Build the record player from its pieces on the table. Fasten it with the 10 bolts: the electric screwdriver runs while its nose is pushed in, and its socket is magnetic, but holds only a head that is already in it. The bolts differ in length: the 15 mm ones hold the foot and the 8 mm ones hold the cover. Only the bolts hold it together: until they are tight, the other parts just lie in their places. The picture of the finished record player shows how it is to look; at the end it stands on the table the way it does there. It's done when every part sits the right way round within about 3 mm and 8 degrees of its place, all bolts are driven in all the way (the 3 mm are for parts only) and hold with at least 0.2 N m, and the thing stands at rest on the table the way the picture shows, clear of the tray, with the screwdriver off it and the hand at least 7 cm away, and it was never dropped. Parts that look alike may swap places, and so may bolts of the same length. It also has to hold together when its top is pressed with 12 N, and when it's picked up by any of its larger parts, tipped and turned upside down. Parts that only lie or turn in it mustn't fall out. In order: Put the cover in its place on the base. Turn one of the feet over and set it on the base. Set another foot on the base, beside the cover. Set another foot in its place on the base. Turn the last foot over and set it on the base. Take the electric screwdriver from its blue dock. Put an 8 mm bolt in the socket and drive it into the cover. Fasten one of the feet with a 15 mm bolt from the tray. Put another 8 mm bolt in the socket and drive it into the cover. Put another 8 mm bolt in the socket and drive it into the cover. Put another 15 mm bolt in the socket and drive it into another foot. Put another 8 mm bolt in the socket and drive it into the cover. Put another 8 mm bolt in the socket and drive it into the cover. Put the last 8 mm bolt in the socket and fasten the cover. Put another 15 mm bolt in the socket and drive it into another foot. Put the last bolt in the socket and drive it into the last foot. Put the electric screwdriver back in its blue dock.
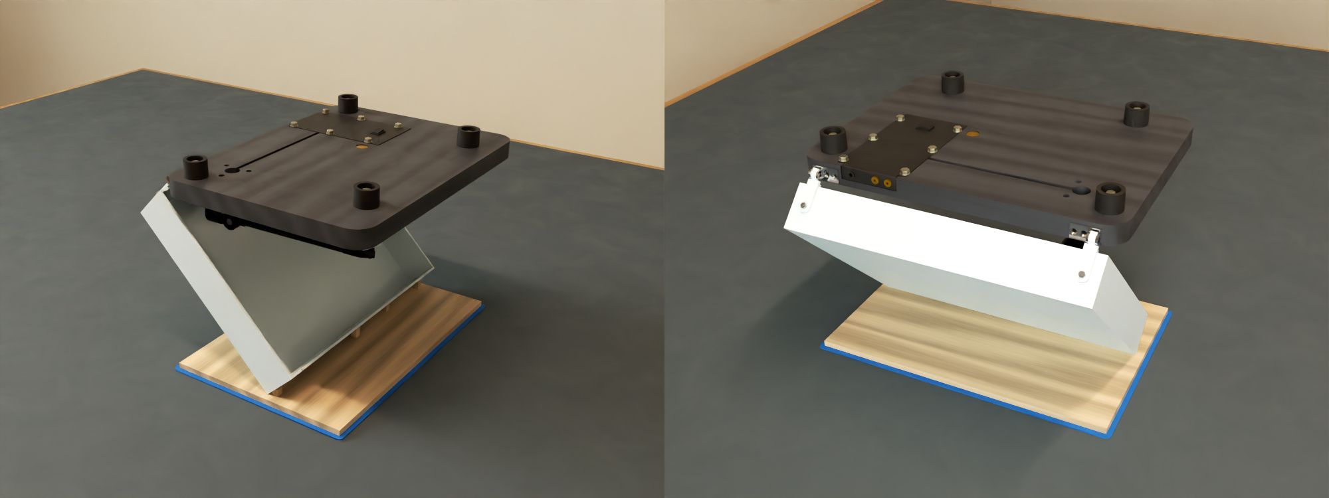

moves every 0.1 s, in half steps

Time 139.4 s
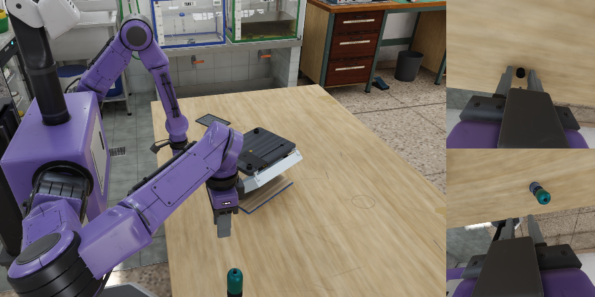C533 R498646387501600500522500403030e446598322 L458705517499600499520499402034e438570512

hold
hold
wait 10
L500500500500500500494
hold
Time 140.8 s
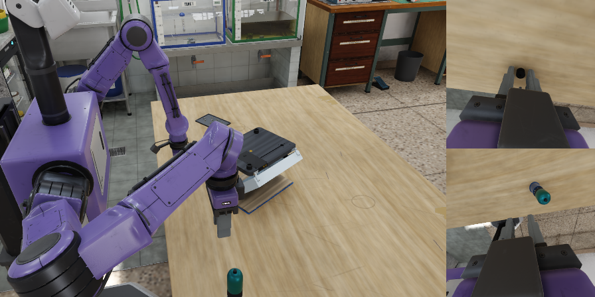C533 R498646387501600500522500403030e446598322 L458705517499600499520499402028e438570512

L500500500500500500494
hold
L500500500500500500494
hold
